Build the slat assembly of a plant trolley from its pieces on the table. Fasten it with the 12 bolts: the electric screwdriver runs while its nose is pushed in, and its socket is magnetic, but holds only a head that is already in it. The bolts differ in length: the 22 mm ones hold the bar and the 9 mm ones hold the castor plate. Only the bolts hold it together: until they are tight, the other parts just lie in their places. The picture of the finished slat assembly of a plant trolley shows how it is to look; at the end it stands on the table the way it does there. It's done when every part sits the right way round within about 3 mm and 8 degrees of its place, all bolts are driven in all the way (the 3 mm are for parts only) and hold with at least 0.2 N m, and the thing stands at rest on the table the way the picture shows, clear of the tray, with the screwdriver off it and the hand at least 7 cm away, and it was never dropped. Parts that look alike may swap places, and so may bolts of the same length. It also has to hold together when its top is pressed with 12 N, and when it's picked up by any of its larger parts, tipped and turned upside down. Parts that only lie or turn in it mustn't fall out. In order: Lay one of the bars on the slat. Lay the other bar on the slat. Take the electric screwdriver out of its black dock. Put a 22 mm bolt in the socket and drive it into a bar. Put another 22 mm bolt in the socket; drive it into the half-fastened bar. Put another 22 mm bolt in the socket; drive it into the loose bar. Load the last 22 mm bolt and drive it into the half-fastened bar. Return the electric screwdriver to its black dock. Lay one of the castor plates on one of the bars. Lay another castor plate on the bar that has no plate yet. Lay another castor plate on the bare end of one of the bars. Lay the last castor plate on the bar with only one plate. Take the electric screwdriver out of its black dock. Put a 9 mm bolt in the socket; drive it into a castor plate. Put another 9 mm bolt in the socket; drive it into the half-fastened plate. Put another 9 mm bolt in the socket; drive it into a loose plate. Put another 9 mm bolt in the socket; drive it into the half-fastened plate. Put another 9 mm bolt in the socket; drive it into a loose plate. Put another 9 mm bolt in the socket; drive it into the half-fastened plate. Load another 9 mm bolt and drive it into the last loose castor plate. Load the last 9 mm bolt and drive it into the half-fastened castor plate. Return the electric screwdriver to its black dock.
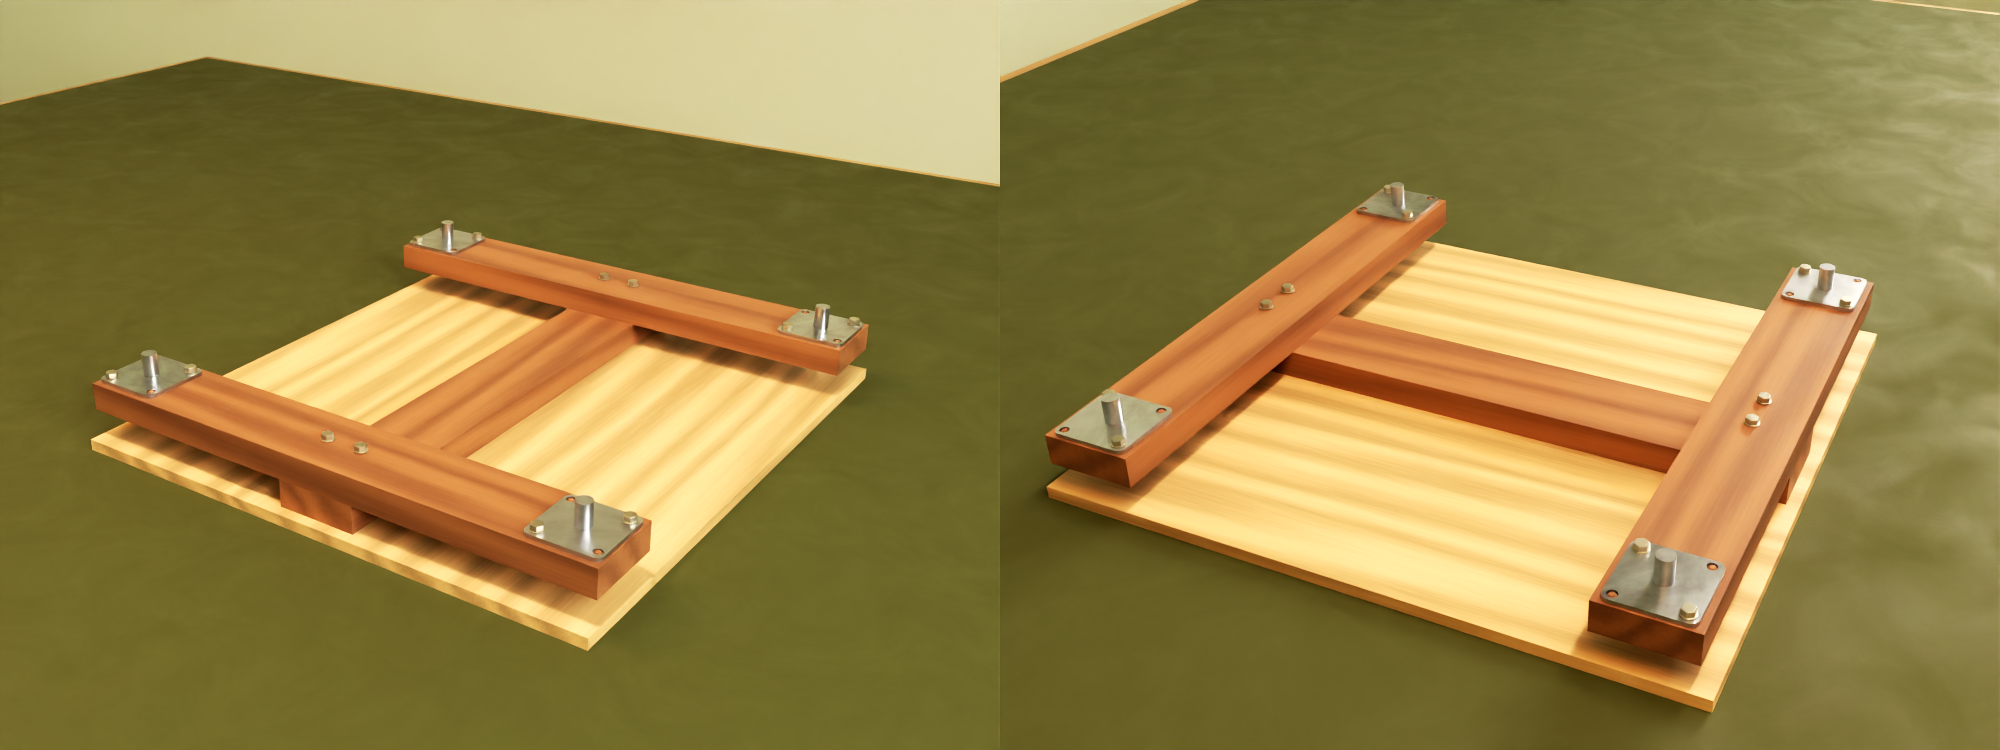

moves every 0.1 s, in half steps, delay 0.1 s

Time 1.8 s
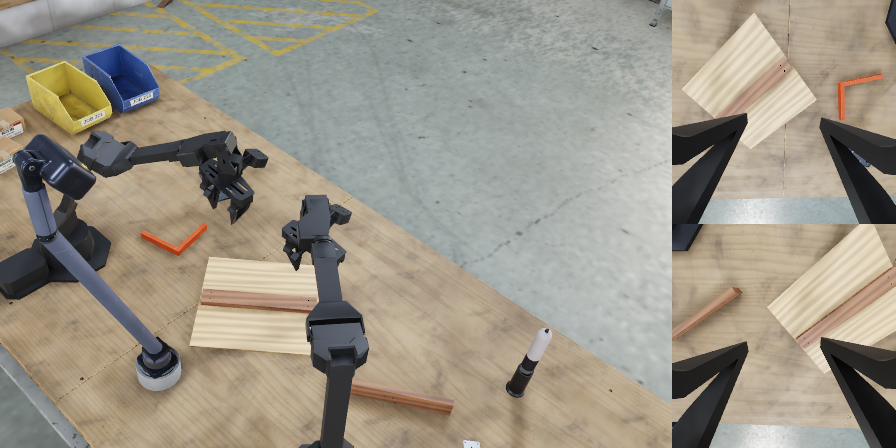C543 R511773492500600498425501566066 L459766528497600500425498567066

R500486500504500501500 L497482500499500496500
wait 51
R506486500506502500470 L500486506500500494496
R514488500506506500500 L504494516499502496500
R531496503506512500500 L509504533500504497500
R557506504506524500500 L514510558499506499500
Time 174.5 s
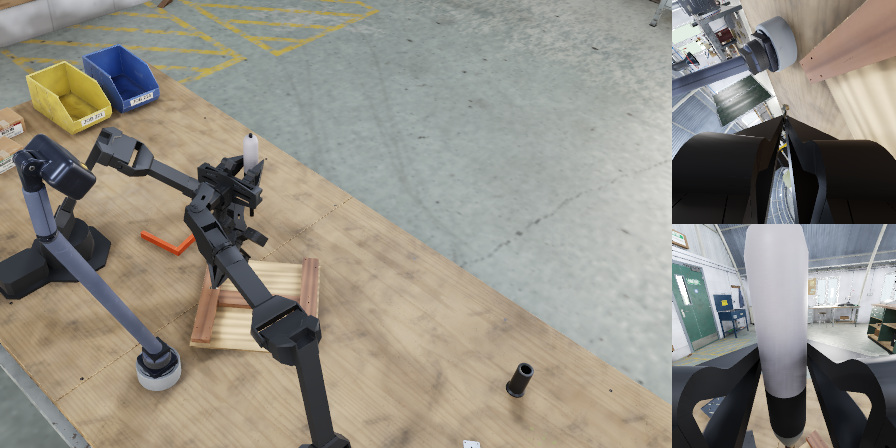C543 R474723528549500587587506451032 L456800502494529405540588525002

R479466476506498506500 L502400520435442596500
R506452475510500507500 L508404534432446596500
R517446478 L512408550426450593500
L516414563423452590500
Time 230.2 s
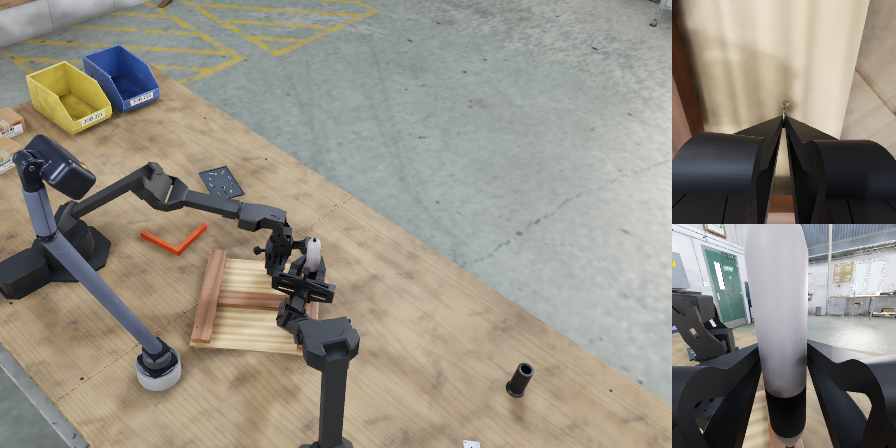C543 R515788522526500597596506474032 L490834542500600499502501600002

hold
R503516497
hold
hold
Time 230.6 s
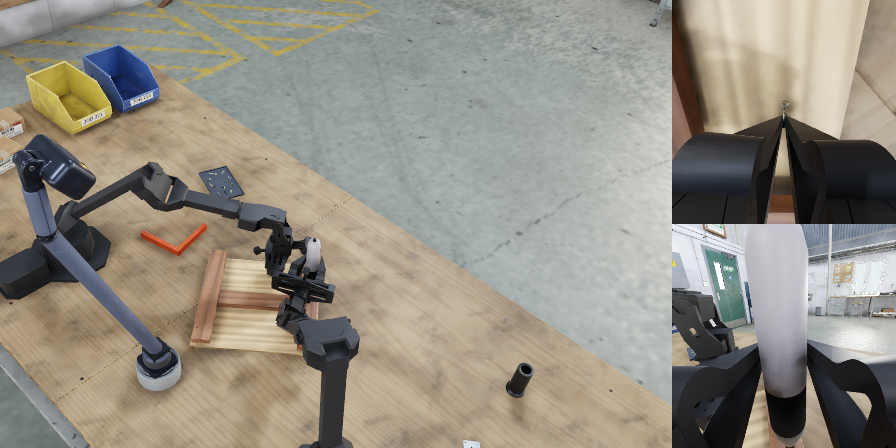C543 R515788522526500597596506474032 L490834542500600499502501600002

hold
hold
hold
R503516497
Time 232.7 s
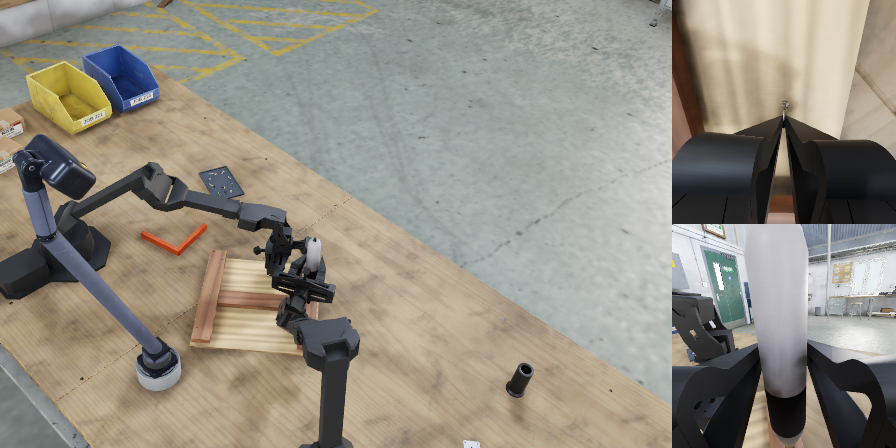C543 R515788521526500596596507474032 L490834542499600499502501600002

R503516497496500499500
R503522497
R504522496
R504520496494502500500
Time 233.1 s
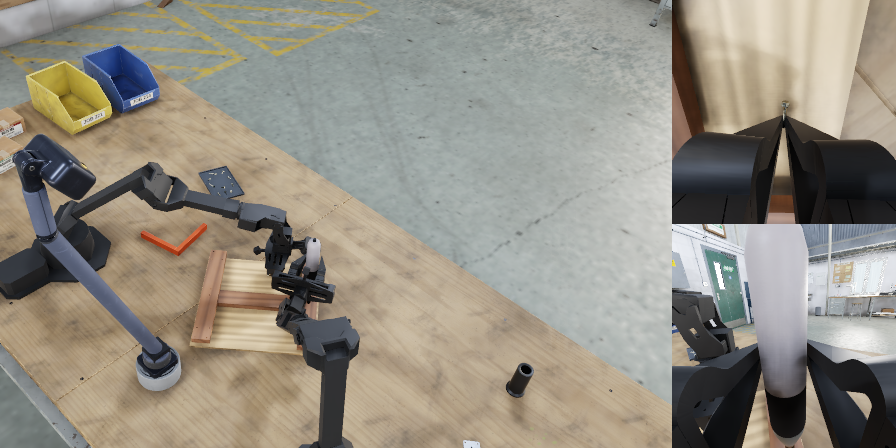C543 R515789522526500597596506474032 L490834542499600499502501600002

R504518496
hold
hold
hold
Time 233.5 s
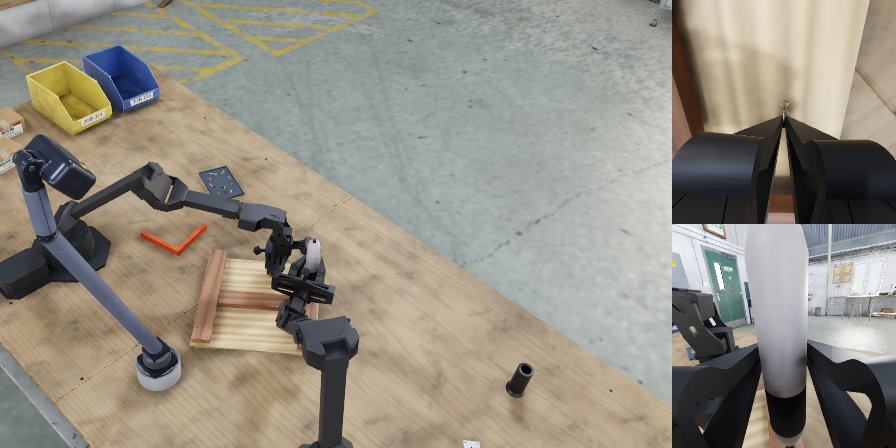C543 R515789521526500597596506474032 L490834542499600499502501600002

hold
hold
R503518497
hold
R503520497
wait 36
R503516497 L500512494
R501514499496500499500 L497510494
R503498497500500500500 L496508496500500503500
R506478497506500500500
R507462496510500502500
R507450496513502502500
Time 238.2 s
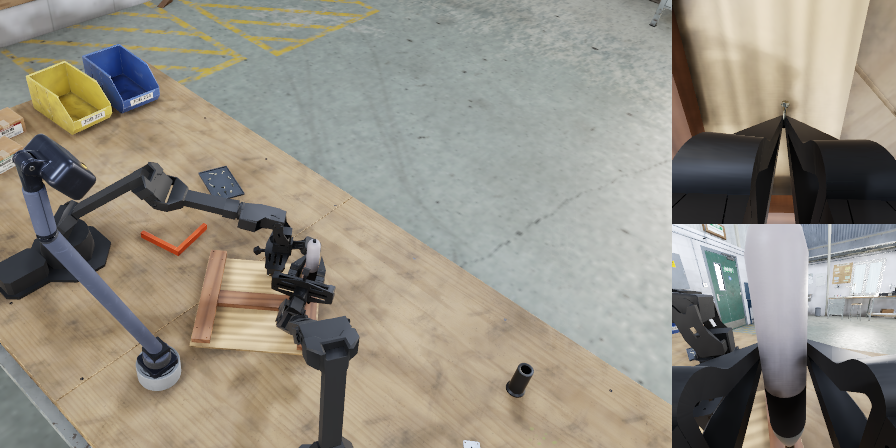C543 R515788521526499597596506474032 L490834542499600499502501600002

R507444496514502503500
R504434496517502503500
R506420497518502505500
R504404499520502503500
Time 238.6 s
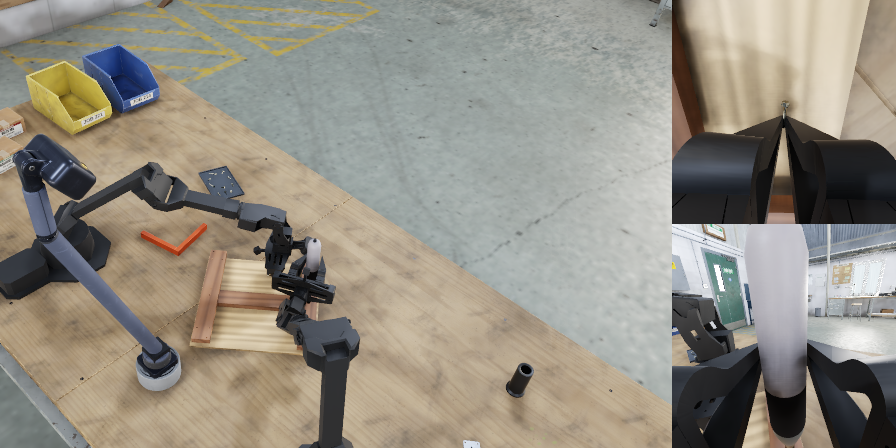C543 R516787521527499596596507474032 L490834542499600499502501600002

R506394500
R507392502513502502500
R506390500510502502500
R504388501507500502500
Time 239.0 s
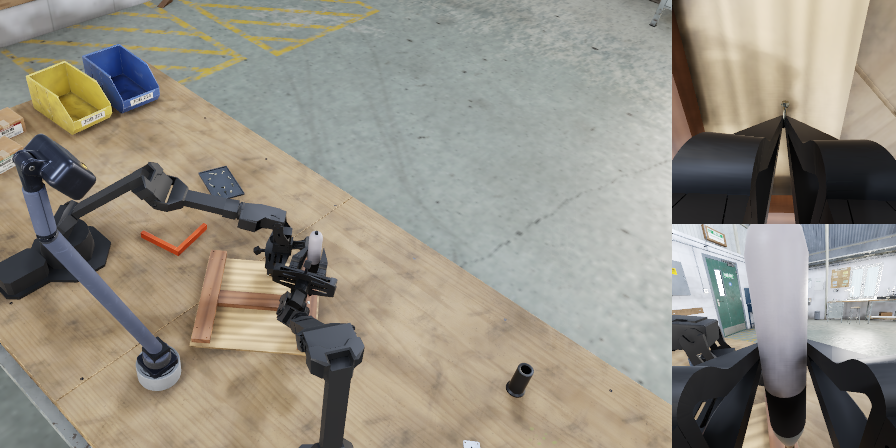C543 R516779521527497596596507473032 L490834542499600499502501600002

R503396503 L503492494499500499500
R504410501 L510466493499500493500
R506426500 L513444493499500490500
L514424492
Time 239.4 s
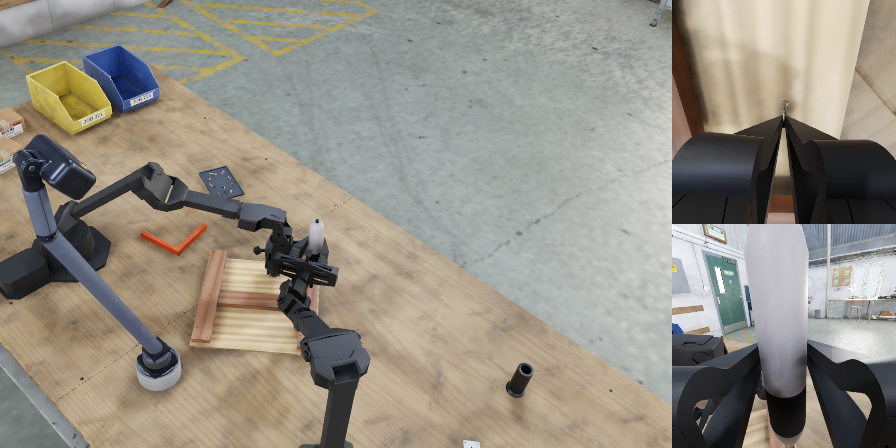C543 R516771521526499597596507474032 L490833542499600499502502600002

R501448501511502500500 L513402493496500487500
R497458506510502499500 L510384493493498487500
R488452511 L497380483485494490500
R481440518514502497500 L479384467473490495500
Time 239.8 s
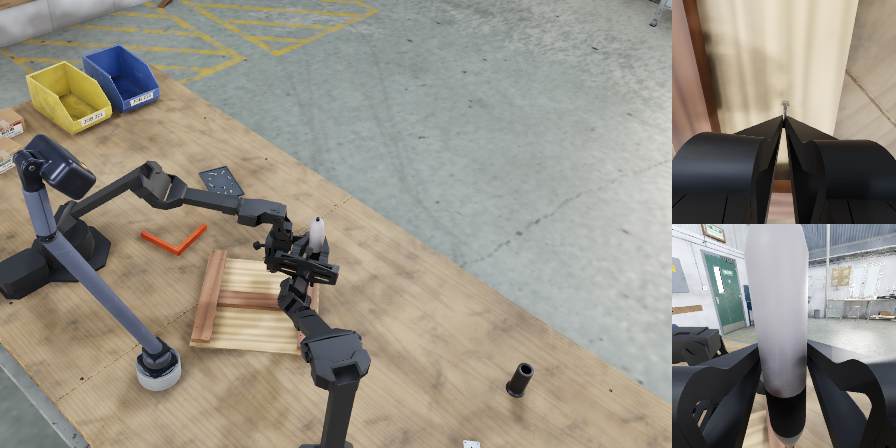C543 R516770521527500596596506473032 L489827541499600497502503600002

R468418528518504496500 L460396444456484501500
R455392537526508495500 L439408420440476507500
R443366541528512495500 L427416401425468517500
R433350543530516496500 L421414390412460524500
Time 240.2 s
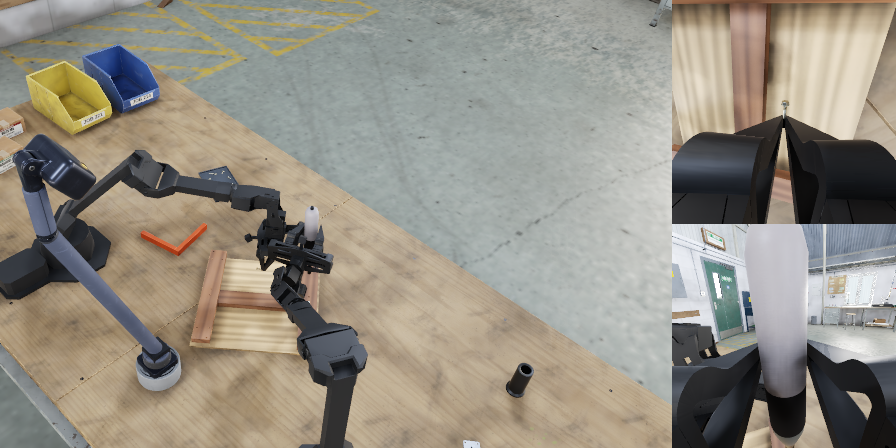C543 R511761527531492595595504470032 L480816529493594468489531594002

R424342534527518499500 L426406388403452529500
R419340523524520502500 L435392396397444535500
R409346510517520506500 L452378413395436538500
R402354500513520510500 L470366434395432540500
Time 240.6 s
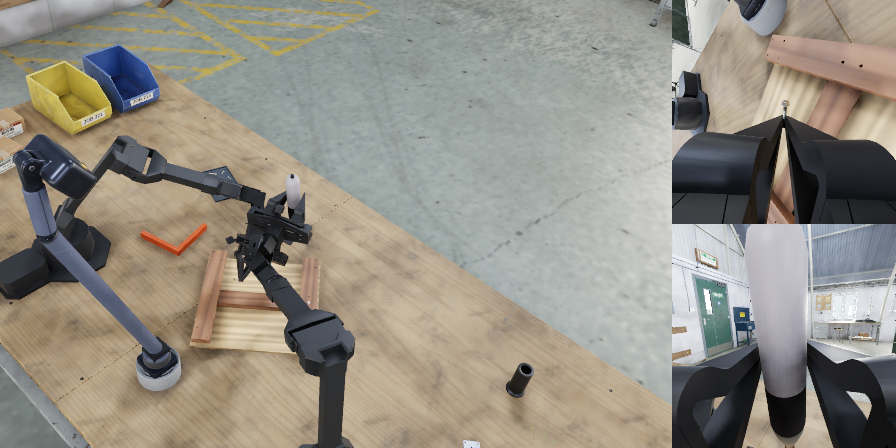C543 R500744532539483591592504461032 L469808514490568427460564565002

R396366490503516514500 L492362466396426542500
R393378478497512517500 L510362499399424542500
R400396468490508518500 L516372529400420543500
R409418460487502518500 L517382553402420545500
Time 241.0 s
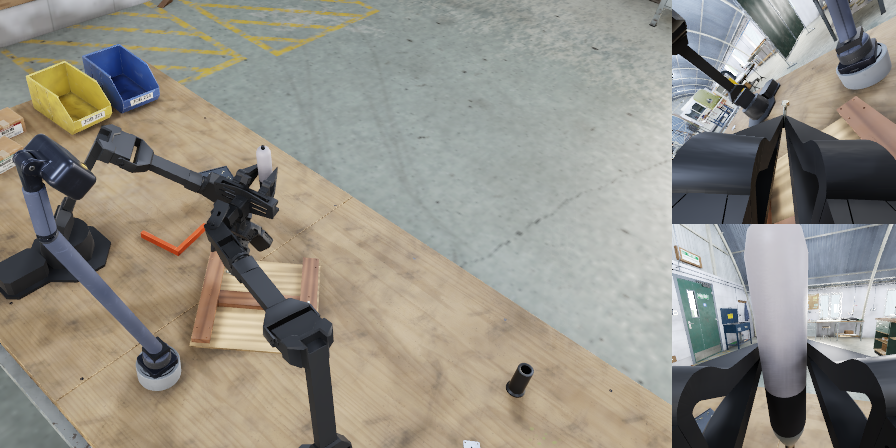C543 R481727532548489587588506452032 L467790508518513403424565494002

R429440460488498517500 L503400569404420545500
R451456464491498514500 L487420579406424546500
R479458470 L472440577414430544500
R503452472505500509500 L465458570424438540500
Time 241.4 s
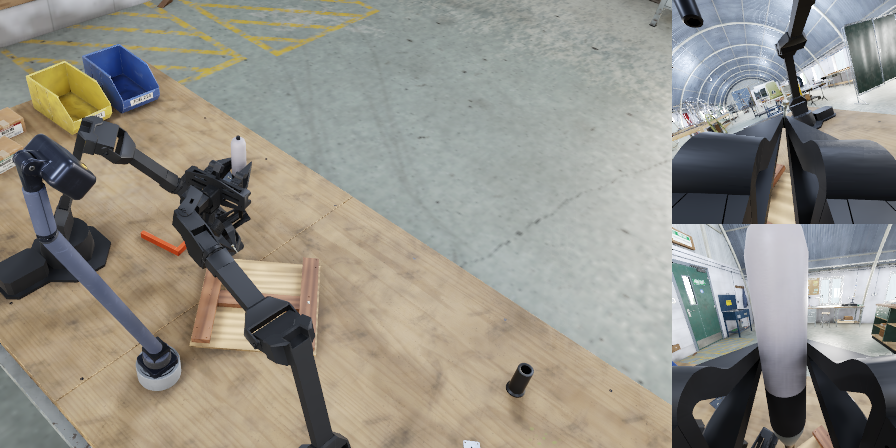C543 R470724527548501588588506452032 L467780519559478422426524437002

R516448476510500507500 L472466549443452530500
L488468522460468519500
L506462503477482508500
L517452489487490498500
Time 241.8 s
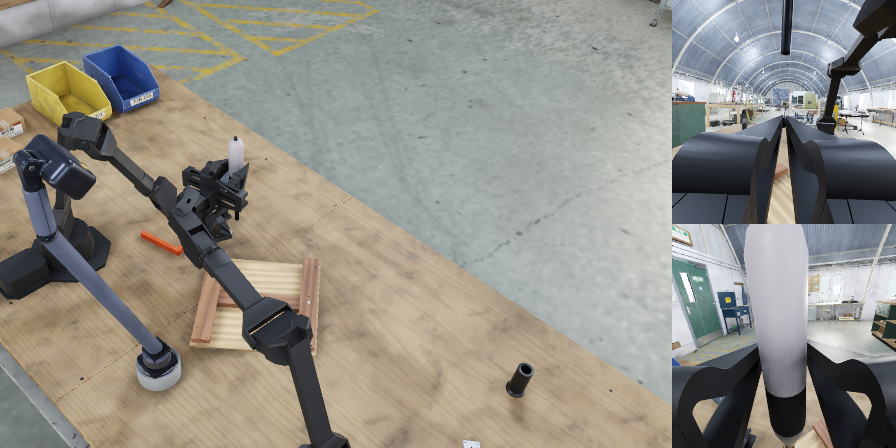C543 R470724527548501588588506452032 L465778524578472444440495420002

R517450481 L519450482
R517456483 L517444483
R517458486510502504500 L512446489
hold
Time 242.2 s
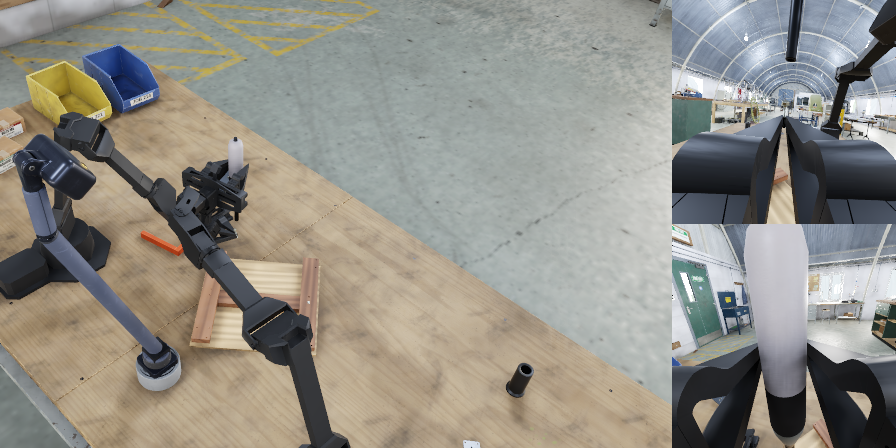C543 R470725527548502588588507452032 L468775522580472446442492419002

L501458499
hold
R517452486510500504500
hold
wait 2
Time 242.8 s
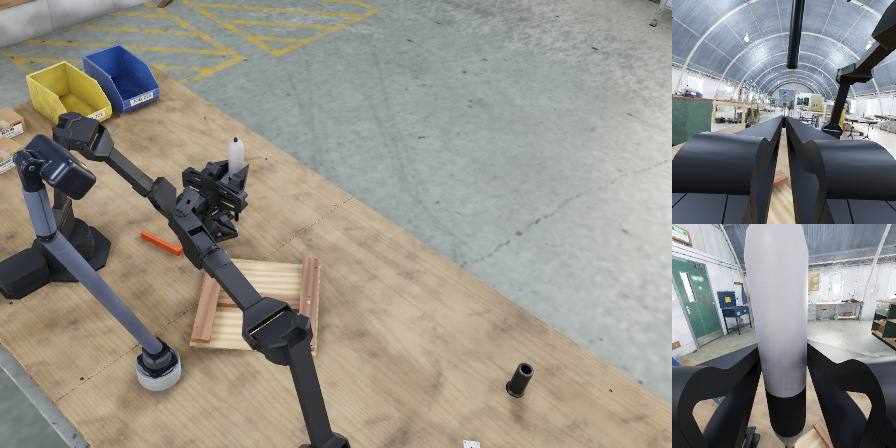C543 R470725527548502588588507452032 L468774522580472446442492419002

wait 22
L497464497
L497462497
R516452488 L496458496497502491500
L496448493
L495438491499504490500
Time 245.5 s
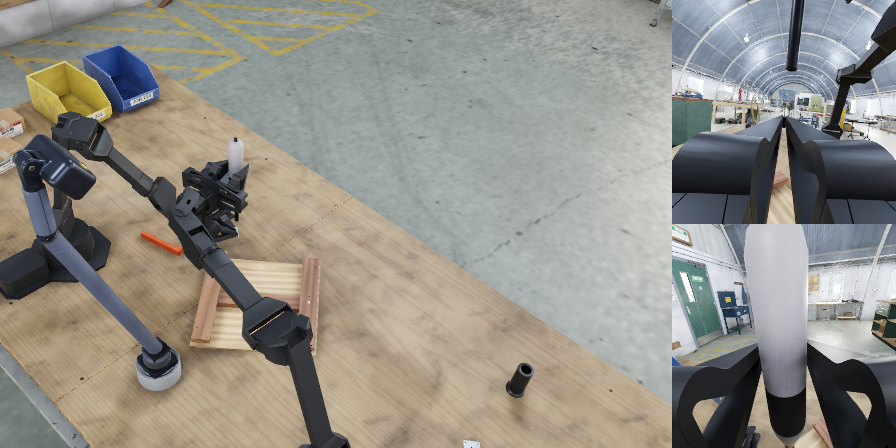C543 R470725527548502588588507452032 L468774522580472446442492419002

L495434489
L496436490
R516454488 L496440493
R516456488 L497444494
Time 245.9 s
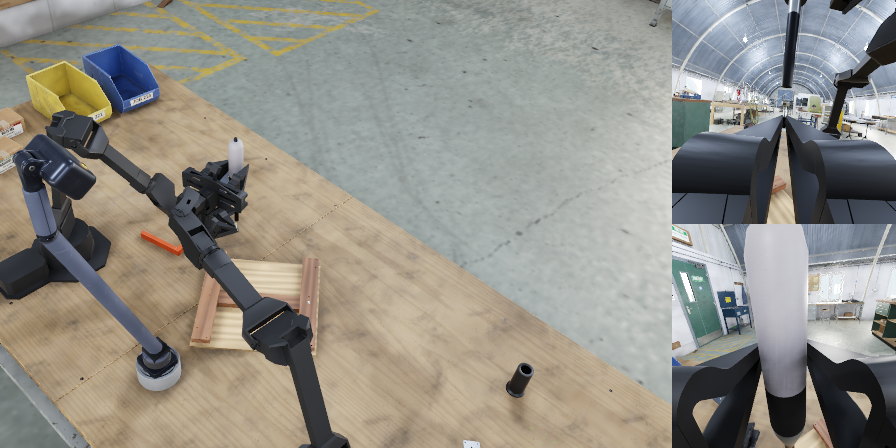C543 R470725527548502588588507452032 L468770522579471446442492419002

R516458488508500503500 L496446496
R516460488 L496450496499502490500
R516462488 L494454497
R516462488 L496454499
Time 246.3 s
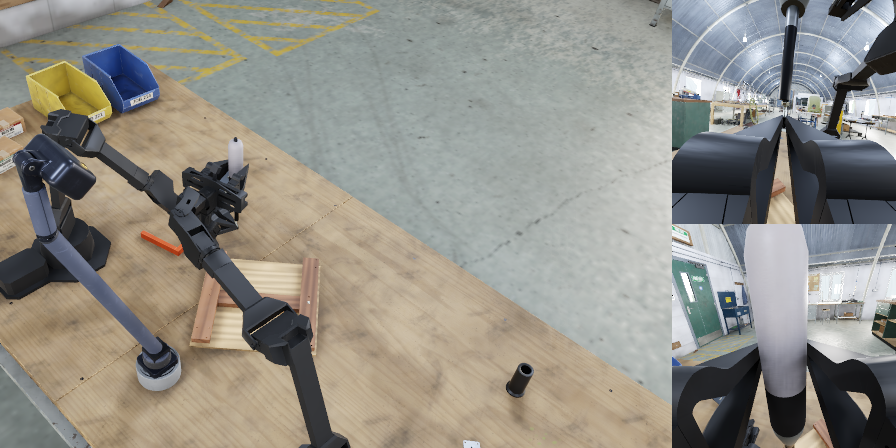C543 R470725527548502588588507452032 L468768521579472445441492419002

L500460500
R516460488 L503466500497500489500
L506468500
hold
L506468500499498490500
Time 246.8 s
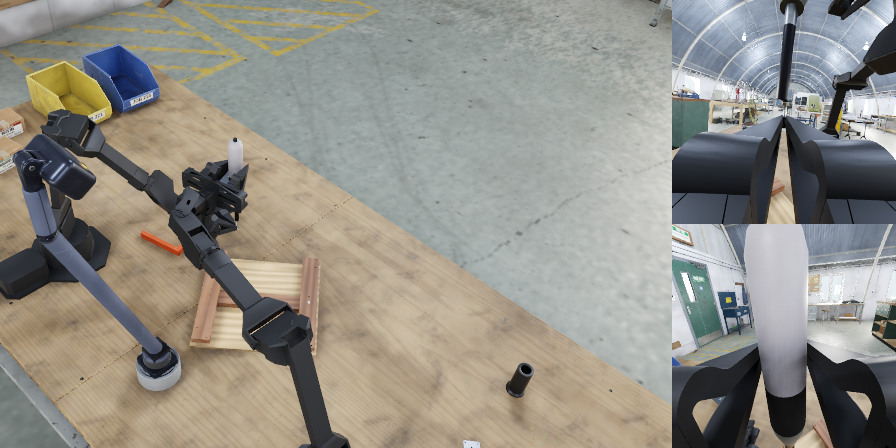C543 R469725527548501588588506452032 L468768521579472445441492420002

L504468499
L506470497
L506470497
L506470497
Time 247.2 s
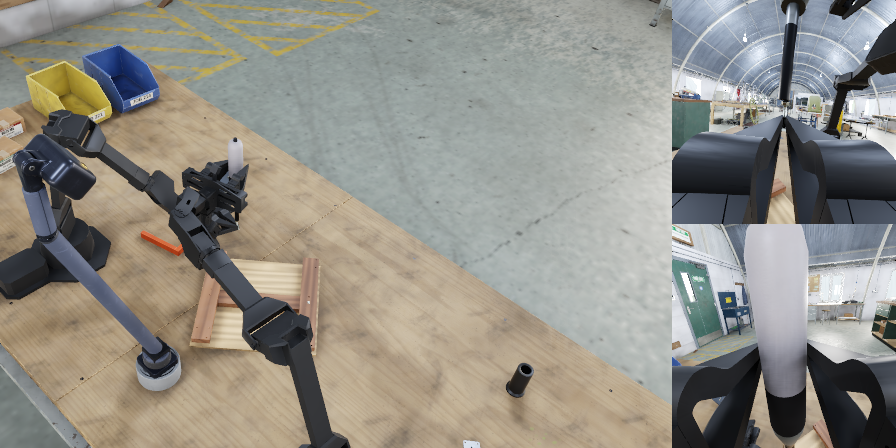C543 R469725527548501588588506452032 L468768521579472446442493419002

L507470496
hold
hold
hold
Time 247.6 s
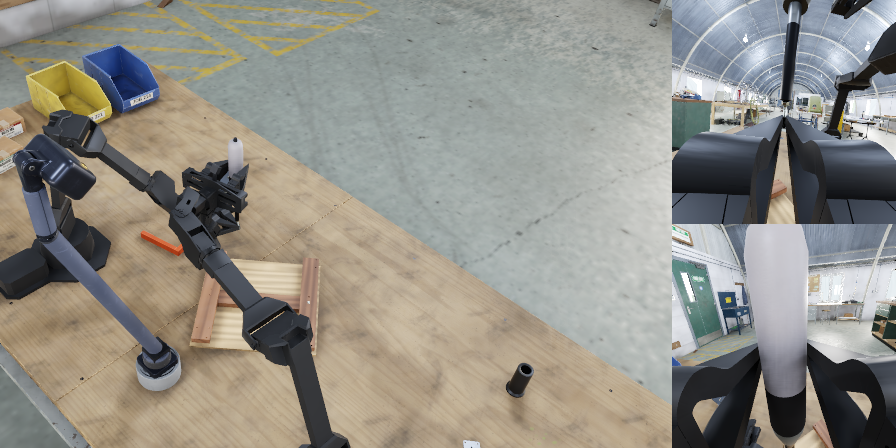C543 R470725527548501588588506452032 L469768521579472446442492419002

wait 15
L499464499502500493500
L497458503504500496500
R512462489 L494454506508500503500
L494452508514500509500
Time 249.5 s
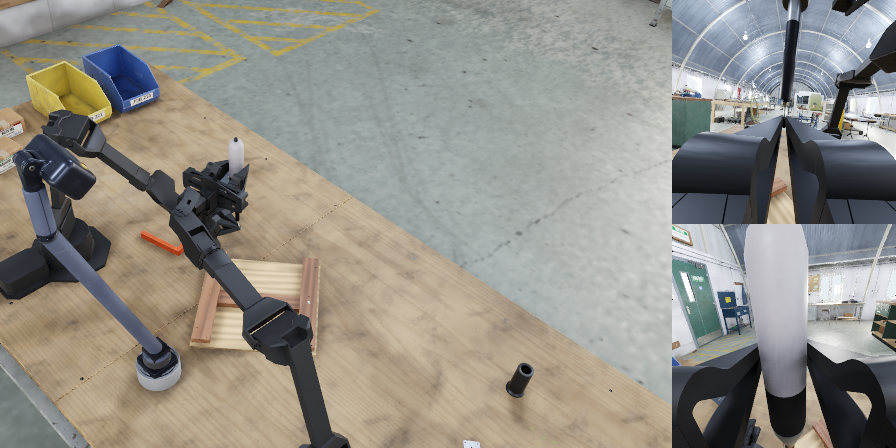C543 R470725527548501588588506452032 L469768521580474445442492419002

R512464489 L494452508520500512500
L494452508522500515500
R516462488 L494450508524500513500
R519458488 L494450508524500513500
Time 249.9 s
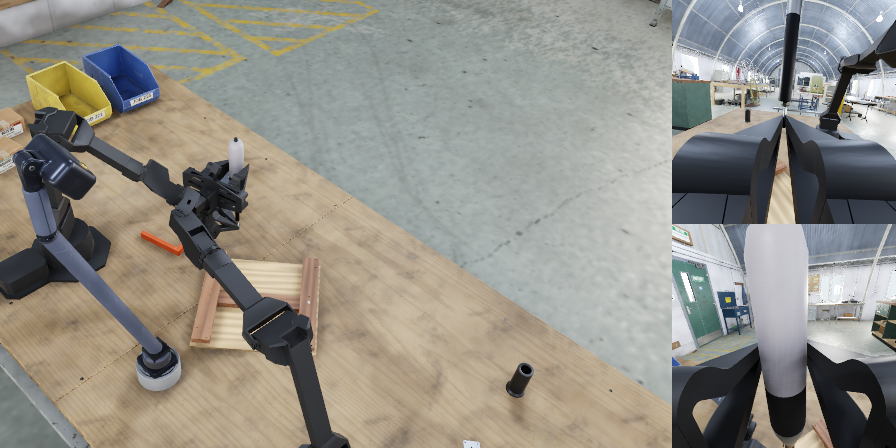C543 R470725527548501588588506452032 L468768522581494442442493419002

R520458489507496504500 L498454507520504509500
R520458489508490506500 L503462506515508505500
R519458488508484506500 L504464507510514499500
R517458486508480506500 L503462506507520493500
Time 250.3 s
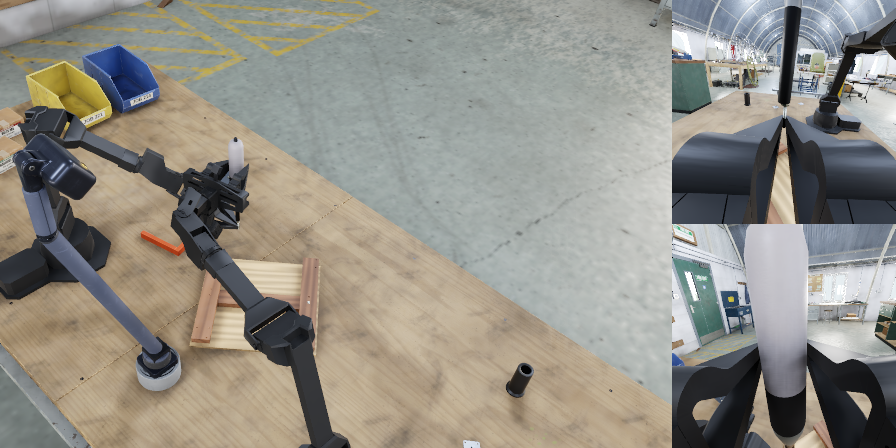C543 R470725528545501589589506455032 L468768522580507440440494420002

R516458488508478506500 L503464506503522492500
R514462489507478504500 L503468506500524492500
R514462489507478504500 L503468506499524490500
R514462489507476504500 L504468504499524490500
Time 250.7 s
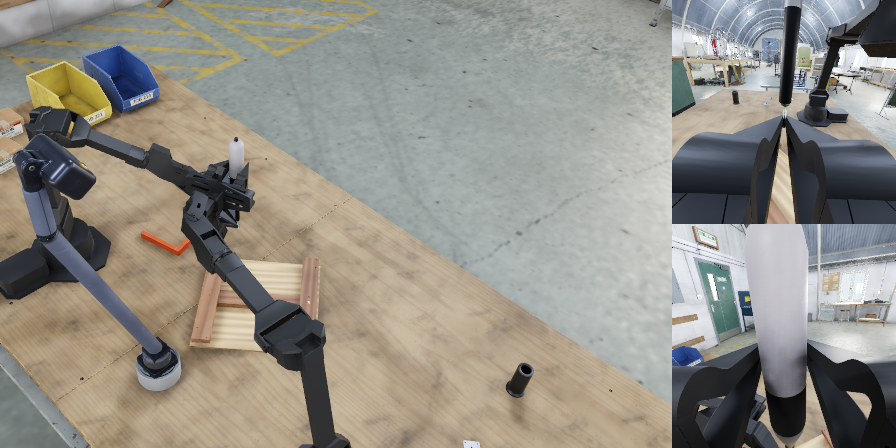C543 R469725528532501595595507468032 L468768522570508429430496429002

R513462490507476504500 L504468504499524490500
R513462490507476504500 L504468504499524493500
R513462490507476504500 L503468503499524493500
R513464488507476504500 L503468503499524493500
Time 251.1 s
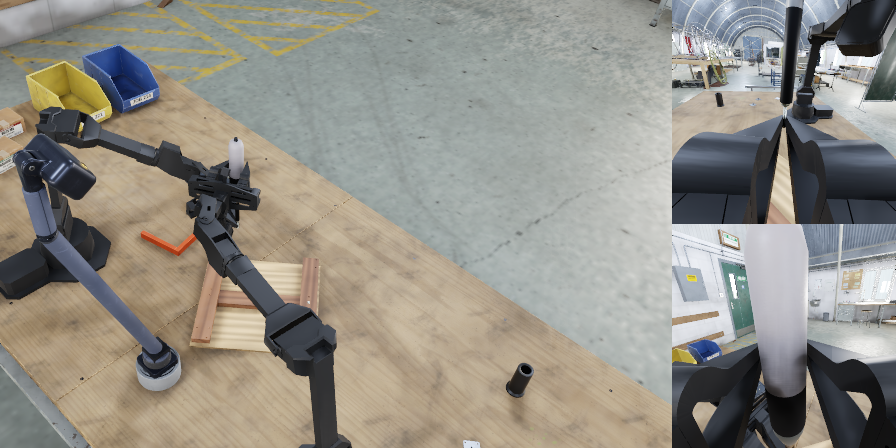C543 R468725528518501598598506482032 L468767522560508421421496439002

R513464488507476504500 L503468503499524490500
R513464488507478504500 L503468503499524490500
R513464488507478504500 L503468503499524490500
R514464486507478504500 L504468504499524493500
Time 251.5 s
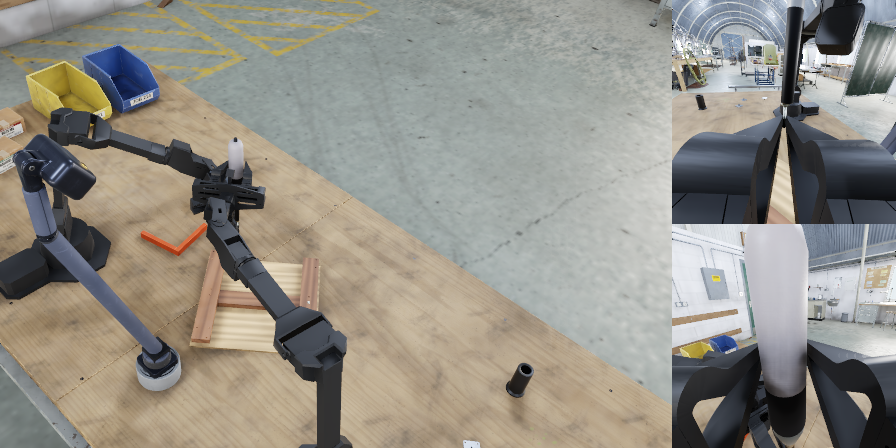C543 R467724528506501600600507494032 L468767522550508414414497449002

R514464486507482504500 L503470506499520493500
R514464486507486504500 L503470506499516493500
R514466486
R514464486506496503500 L501470504
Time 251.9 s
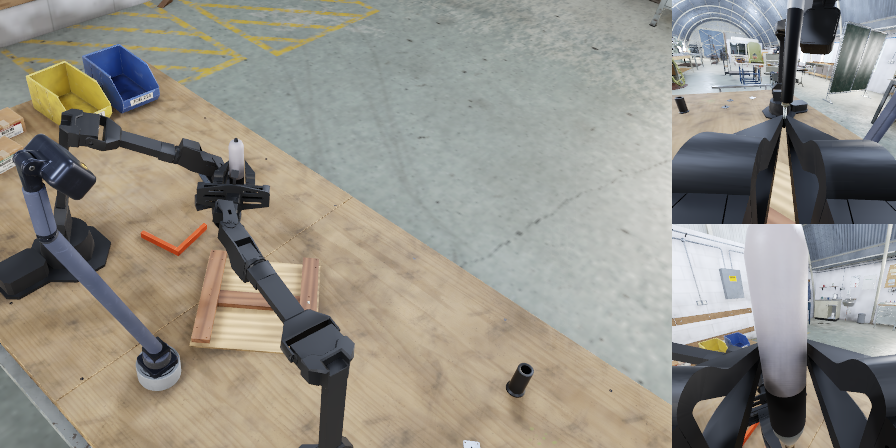C543 R467724528495500600600507504032 L468768522540508409408497460002

hold
hold
hold
R514464486508500503500
hold
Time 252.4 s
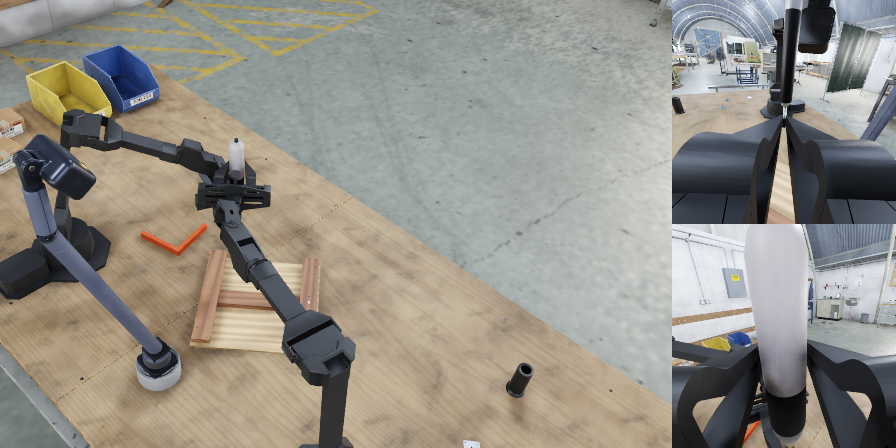C543 R467725528495501600600507505032 L467768522539509408408497461002

hold
hold
hold
hold
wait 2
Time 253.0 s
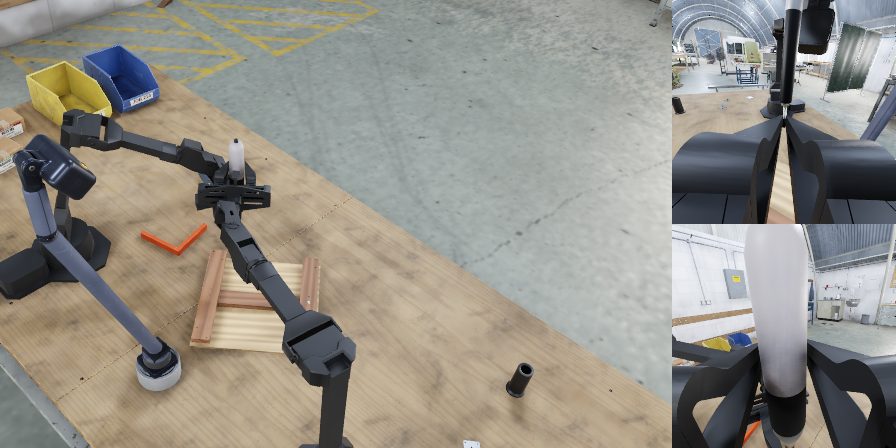C543 R467725527494500600600507506032 L467768522539509408408497461002

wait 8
R514466486506498503500 L503468503499502493500
R514466486506494503500 L503468503499506493500
R514466486506488503500 L503468503499512493500
R512464486507482502500 L504468504497518491500
R510464487507478502500 L503470506497522491500
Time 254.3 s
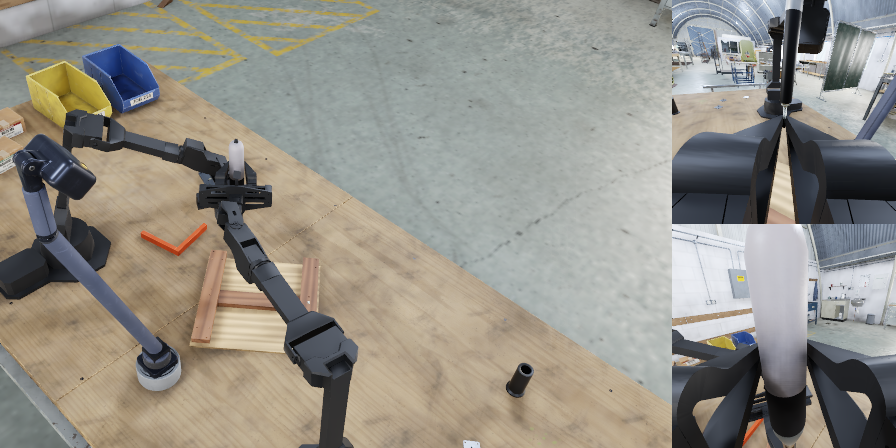C543 R467725527490500599599507510032 L467768522535509407407496465002

R510464487507478502500 L504472507497522491500
R510464487507482502500 L503472506497518491500
R513460485508486503500 L503474506499514493500
R513460485
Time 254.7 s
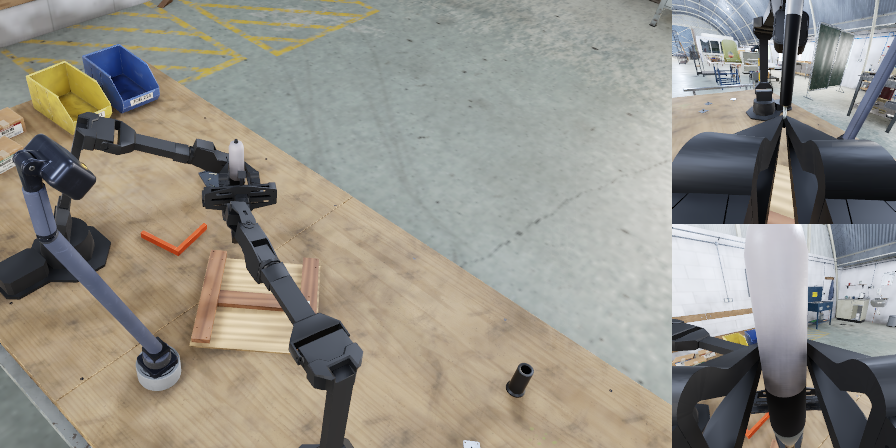C543 R466725527478500598597506522032 L468767522524508403403497476001

hold
hold
hold
hold
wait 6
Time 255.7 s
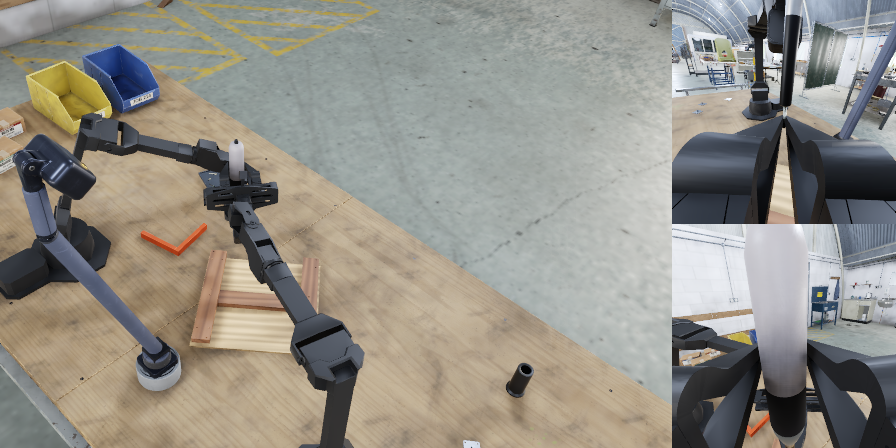C543 R466725527476500597597506524032 L468767522521509403402497479001

hold
hold
L503474506
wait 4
L503474506499498493515
L503474506499498493506
R512460486
R509460489 L501476504
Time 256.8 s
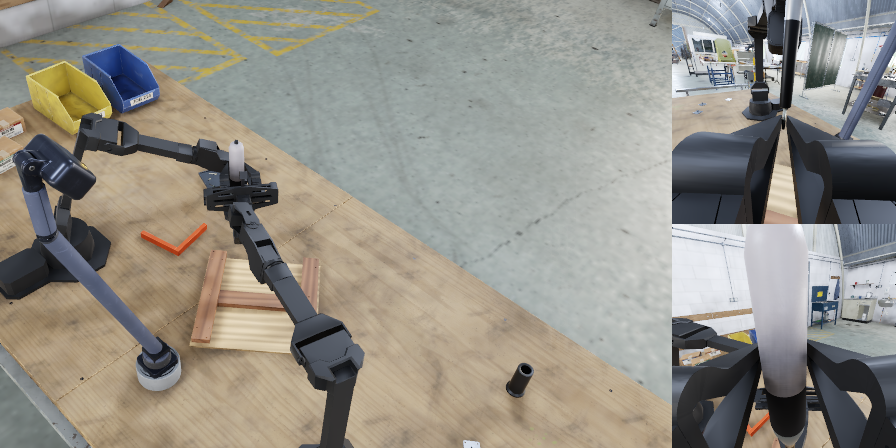C543 R466725527476500597597506524032 L468767522521508403402497479004

R506460489508500503500 L501480504
R504458487 L503486503499498496500
R504454487 L503492503
R506454486 L503498503500498497500
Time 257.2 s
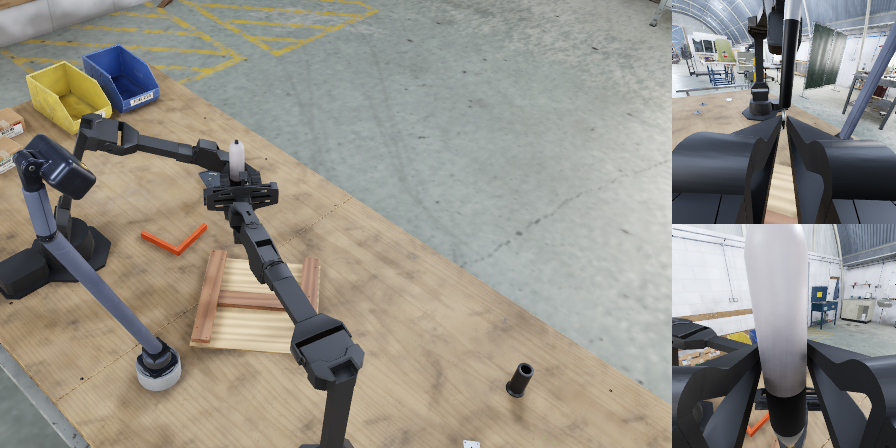C543 R466725527476500597597506524032 L468767522521508403402497479004

R506450486510500504500 L501504501
L500506503
L499506501
R506450486 L499504501
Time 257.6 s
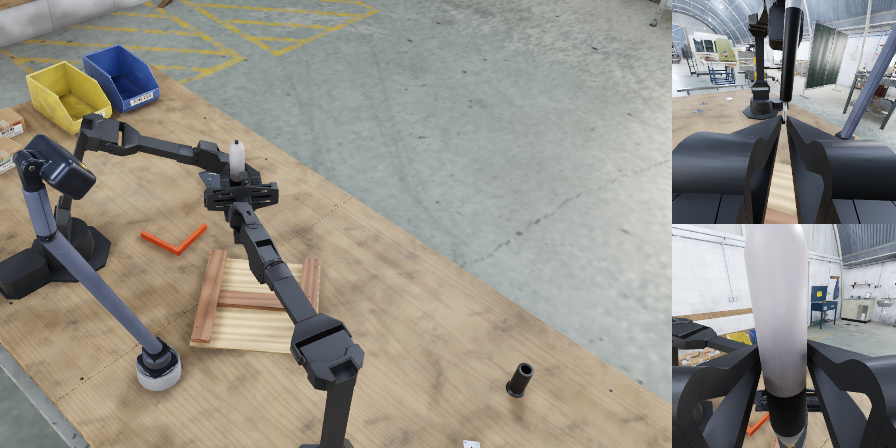C543 R466725527476500597597506524032 L468769522521509403402497478004

L499502501
hold
hold
hold
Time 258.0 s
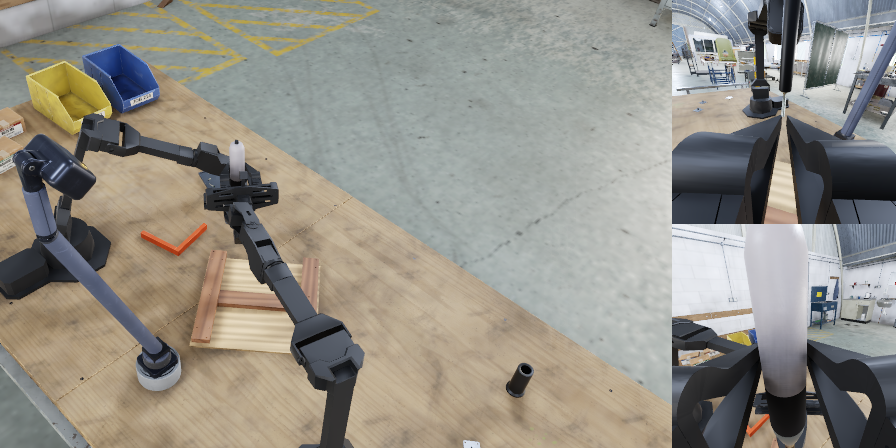C543 R466725527476500597597506524032 L468771522521509403402497478004

hold
hold
hold
hold
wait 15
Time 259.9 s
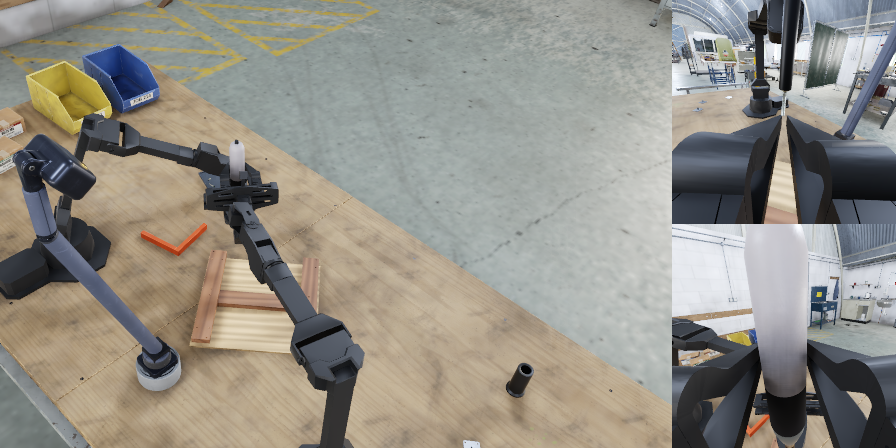C543 R466725527476500597597506524032 L468771522521509403402497478004

hold
hold
hold
hold
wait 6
